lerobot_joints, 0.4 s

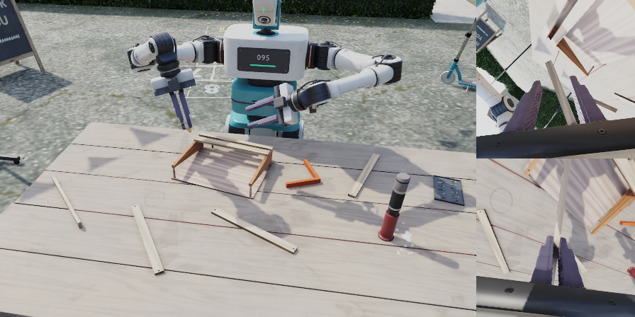R joints 97 42 -70 82 -82 99 23, 542 -204 268, 14 26 -96, -37 91 20, 9. L joints 102 42 -101 97 -26 56 161, 419 -10 249, -24 -83 -50, 68 23 -70, 48. Torso joints 285. Base. Camera 1597 129 875, -82 -13 -56, -16 99 0
{"right_j1.pos": 96.8, "right_j2.pos": 42.3, "right_j3.pos": -69.5, "right_j4.pos": 82.4, "right_j5.pos": -82.1, "right_j6.pos": 99.3, "right_j7.pos": 22.5, "right_grip.pos": 7, "left_j1.pos": 101.9, "left_j2.pos": 42.1, "left_j3.pos": -100.7, "left_j4.pos": 97.1, "left_j5.pos": -25.9, "left_j6.pos": 55.7, "left_j7.pos": 161.4, "left_grip.pos": 37, "t1.pos": 284.9, "forward.pos": 0.0, "left.pos": 0.0, "turn_left.pos": 0.0}

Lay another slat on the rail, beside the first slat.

{"right_j1.pos": 98.2, "right_j2.pos": 43.4, "right_j3.pos": -67.1, "right_j4.pos": 89.9, "right_j5.pos": -82.5, "right_j6.pos": 92.5, "right_j7.pos": 57.1, "right_grip.pos": 0, "left_j1.pos": 99.5, "left_j2.pos": 42.9, "left_j3.pos": -100.7, "left_j4.pos": 100.5, "left_j5.pos": -25.2, "left_j6.pos": 50.3, "left_j7.pos": 161.8, "left_grip.pos": 37, "t1.pos": 284.8, "forward.pos": 0.0, "left.pos": 0.0, "turn_left.pos": 0.0}
